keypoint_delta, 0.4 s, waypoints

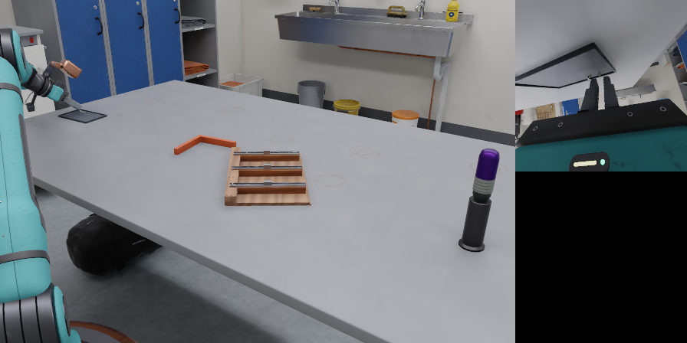R -664 496 1717, 54 64 54, -70 -1 71, 11. Base. Camera 526, 0 41 91, 100 1 0

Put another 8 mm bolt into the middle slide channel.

R504510504500500500500500500 B500500500
